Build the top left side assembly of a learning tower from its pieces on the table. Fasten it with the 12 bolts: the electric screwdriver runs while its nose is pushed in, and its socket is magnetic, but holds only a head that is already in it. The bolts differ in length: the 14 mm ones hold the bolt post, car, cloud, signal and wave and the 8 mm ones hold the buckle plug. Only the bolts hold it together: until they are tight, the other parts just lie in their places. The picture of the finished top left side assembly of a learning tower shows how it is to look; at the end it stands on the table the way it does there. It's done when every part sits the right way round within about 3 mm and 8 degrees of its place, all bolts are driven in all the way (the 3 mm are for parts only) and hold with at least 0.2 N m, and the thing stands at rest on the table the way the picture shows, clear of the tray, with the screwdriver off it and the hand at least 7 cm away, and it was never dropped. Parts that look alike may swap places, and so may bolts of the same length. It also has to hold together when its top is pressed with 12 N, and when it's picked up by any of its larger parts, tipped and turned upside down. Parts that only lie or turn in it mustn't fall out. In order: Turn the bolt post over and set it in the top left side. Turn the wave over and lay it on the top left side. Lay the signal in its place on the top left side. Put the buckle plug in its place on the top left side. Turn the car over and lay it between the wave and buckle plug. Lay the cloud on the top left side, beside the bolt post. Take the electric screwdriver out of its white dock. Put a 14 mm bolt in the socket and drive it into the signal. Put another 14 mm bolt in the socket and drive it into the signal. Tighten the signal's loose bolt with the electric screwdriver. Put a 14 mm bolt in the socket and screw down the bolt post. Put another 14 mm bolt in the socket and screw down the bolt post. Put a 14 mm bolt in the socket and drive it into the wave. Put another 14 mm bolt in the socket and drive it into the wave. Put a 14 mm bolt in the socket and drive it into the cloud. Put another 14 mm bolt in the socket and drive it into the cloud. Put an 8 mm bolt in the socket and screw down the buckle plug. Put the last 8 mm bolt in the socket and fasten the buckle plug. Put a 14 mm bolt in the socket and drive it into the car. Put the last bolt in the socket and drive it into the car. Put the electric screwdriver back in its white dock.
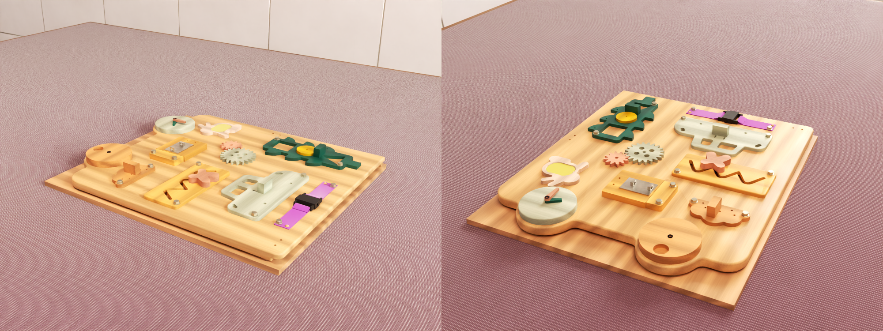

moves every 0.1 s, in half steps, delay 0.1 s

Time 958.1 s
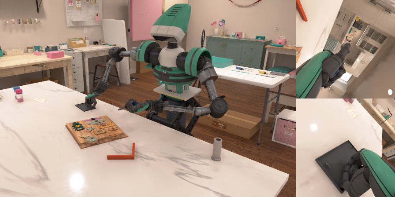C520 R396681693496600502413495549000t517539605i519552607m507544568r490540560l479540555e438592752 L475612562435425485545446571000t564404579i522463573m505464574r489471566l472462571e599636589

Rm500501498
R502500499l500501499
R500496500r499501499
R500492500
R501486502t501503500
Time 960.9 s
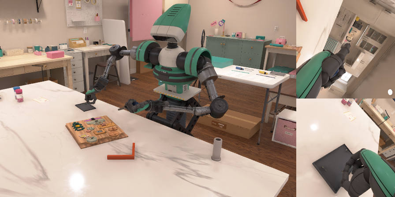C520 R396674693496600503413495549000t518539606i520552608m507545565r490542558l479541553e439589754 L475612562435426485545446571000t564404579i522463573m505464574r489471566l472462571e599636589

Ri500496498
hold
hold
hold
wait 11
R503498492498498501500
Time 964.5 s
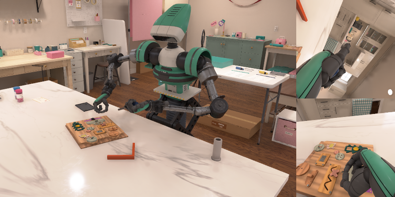C520 R433661620534575443413501450000t518539606i519551608m507545565r490542558l479541553e435603743 L475612562435426485545446571000t564404579i522463573m505464574r489471566l472462571e599636589

R556500455477472498500e497526477
R544500463481478498500
R531500473487484500500
R518500487493490499500 L500498500
hold
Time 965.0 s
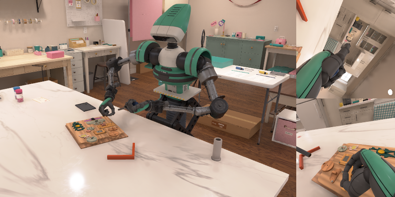C520 R446661610547564440426492433000t518539606i519551608m507545565r490542558l479541553e435611737 L475612562435426485545446571000t564404579i522463573m505464574r489471566l472462571e599636589

Ri501497497
hold
hold
hold
hold
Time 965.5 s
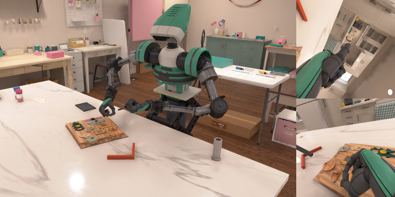C520 R446661610548564440426492433000t518539606i520552607m507545565r490542558l479541553e435610737 L475612562435426485545446571000t564404579i522463573m505464574r489471566l472462571e599636589

Rt500502500
hold
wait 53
Rt500502499
hold
hold
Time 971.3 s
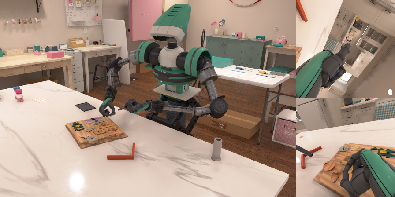C520 R446661610548564440426492433000t518539606i520552607m507545565r490542558l479541553e434610737 L475612562435426485545446571000t564404579i522463573m505464574r489471566l472462571e599636589

hold
L497498508498500501500
L492500524490500503500
L485502546479500504500e479514508
L477508570470500506500
L471512581466500508500
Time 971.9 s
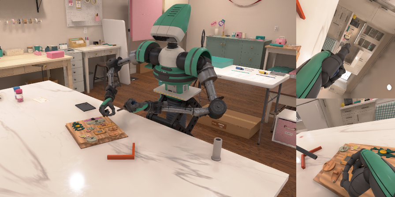C520 R446661610548564440426492433000t518539606i520552607m507545565r490542558l479541553e434610737 L473612569436423494546456577000t564404579i522463573m505464574r489471566l472462571e594639591

L471516572471500505500
L477514552482500504500m500499494
L486512529492500502500
L491508513
R500498500 Le494496496
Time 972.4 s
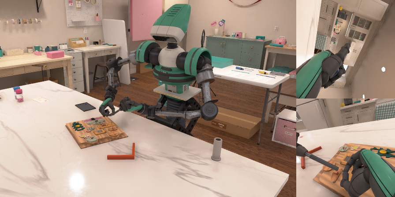C520 R446661610548564440426492433000t518539606i520552607m507545565r490542558l479541553e434610737 L467616584439421508548472584000t564404579i522463573m505464574r489471566l472462571e588643594

hold
hold
hold
hold
hold
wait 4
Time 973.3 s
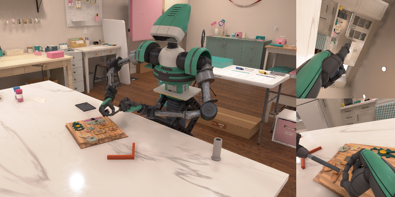C520 R446661610548564440426492433000t518539606i520552607m507545565r490542558l479541553e434610737 L466617584439421508547472583000t564404579i522463573m505464574r489471566l472462571e587643594

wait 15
L499496498503496496500
L497496495506492495500
L498496496506494495500
hold
hold
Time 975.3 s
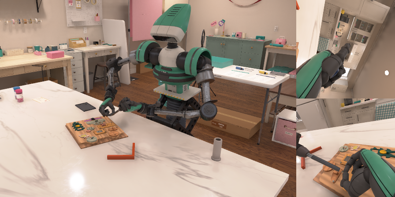C520 R446661610548564440426492433000t518539606i520552607m507545565r490542558l479541553e434610737 L466616583436423503543468584000t564404579i522463573m505464574r489471566l472462571e587644595

hold
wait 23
R503496496
R505494493
R506494495
R503496496
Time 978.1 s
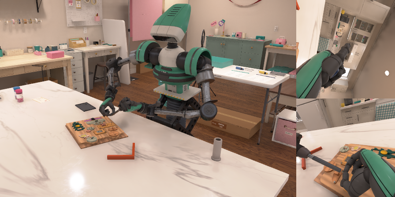C520 R447661609548564440426492433000t518539606i520552607m507545565r490542558l479541553e434611737 L466616583436423503543468584000t564404579i522463573m505464574r489471566l472462571e587644595

R502498499
R502498499
R502498499
R502498499
R502498499
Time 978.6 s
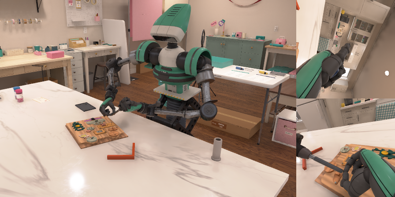C520 R447660609548564440426492433000t518539606i520552607m507545565r490542558l479541553e434611736 L466616583436423503543468584000t564404579i522463573m505464574r489471566l472462571e587644595

R502498499
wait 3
R501498502
R503498501
hold
R502498499
hold
hold
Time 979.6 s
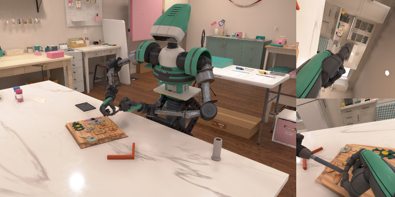C520 R447660609548564440426492433000t517539606i520552607m507545565r490542558l479541553e434611736 L466616583436423503543468584000t564404579i522463573m505464574r489471566l472462571e587644595

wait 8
R500498500
hold
hold
hold
hold
hold
R501500502
R499502503t501502500
R497502504
R496502504
R497502504
R499502503
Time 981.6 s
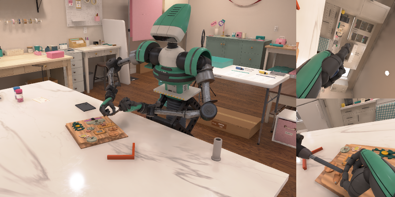C520 R447660609548564440426492433000t518539606i520552607m507545565r490542558l479541553e434611736 L466616583436423503543468584000t564404579i522463573m505464574r489471566l472462571e587644595

Rt500503499
hold
hold
Ri500497498
hold
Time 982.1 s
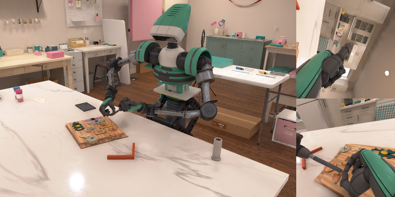C520 R447660609548564440426492433000t518539607i520552607m507545565r490542558l479541553e434611737 L466616583436423503543468584000t564404579i522463573m505464574r489471566l472462571e587644595

Rt499503498i500498500
hold
Rt500503498
Ri500497499
hold
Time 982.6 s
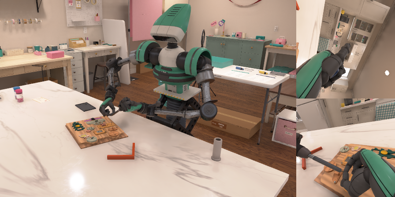C520 R447660610548564440426492433000t518540606i519551607m507545565r490542558l479541553e434611737 L466616583436423504543468584000t564404579i522463573m505464574r489471566l472462571e587644595

L500498500503500501500
hold
hold
hold
hold
hold
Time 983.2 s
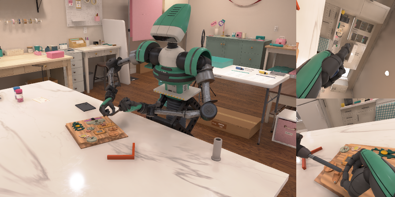C520 R447660610548564440426492433000t518540606i519550607m507545565r490542558l479541553e434611737 L466616583436423503543468584000t564404579i522463573m505464574r489471566l472462571e587644595

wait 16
R500500500i500498499m500500501
Rt500500499i500502500m500500502r500500502l500500502
Rt500497500i499506501m500498505r500499504l501498505
Rt500496500i499508501m500498505l500499503
Rm499499504l500500502
Rr500500502l500500502
Rt500497500i500503500m500500502
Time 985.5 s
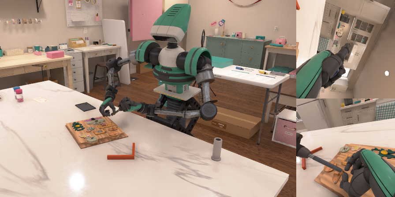C520 R447661609548564440426492433000t518536606i518558608m506543572r490541563l478540557e434611737 L466616583437423503543468584000t564404579i522463573m505464574r489471566l472462571e587644595

Rm500500502r500500502
Rm500501502r500500502l500499501
hold
L502496499
L504492496
L505486493498500496500
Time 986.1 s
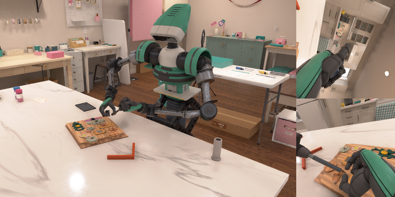C520 R447661609548564440426492433003t518534606i518561608m506543574r490541565l478539559e434611737 L466616583437423503543468584000t564404579i522463573m505464574r489471566l472462571e588644595

L505478491495500494500
R496502506 L494470496489498487500
R488506517 L476466510481496480500
R476508528500498504500 L455470522475496472500
R466508535503496510500 L443474528470496466500
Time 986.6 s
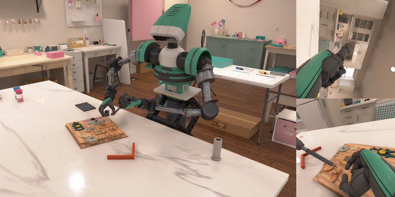C520 R445661612548564440426492433003t518534606i518561608m506543574r490541565l478539559e435610738 L463610583428432510538472588000t564404579i522463573m505464573r489471566l472462571e588642593

R465504524505492520500 L435480532469496464500e454486478
R467492501510488533500 L433488536469494464500
R471486481513484545500 L432496534468494462500
R474482470515480548500 L432502534468494462500
R477482467516480550500 L433510536469496464500
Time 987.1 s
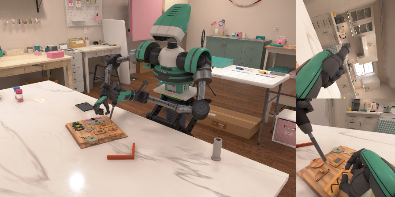C520 R435661613533580450439477424004t518534606i518561608m506543574r490541565l478539559e432604738 L444608592409464521527488596000t564404579i522463573m505464573r489471566l472462571e575639589

R478480464515480553500 L438520533470496466500
R479480466514480551500 L452528524477496471500
R480482468515482548500 L468536516486498480500e470488497
R484486472511486541500e488488463 L482534509493498490500
R488490481507490528500 L495526503496500496500
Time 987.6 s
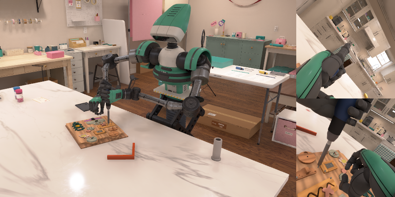C520 R428657604499593464467466412004t518534606i518561608m506543574r490541565l478539559e428601727 L430617599403491523523502597000t564404579i522463573m505464573r489471566l472462571e561634586

R493492490504494516500 L500514500
hold
R500498500501500502500
hold
hold
R503500501
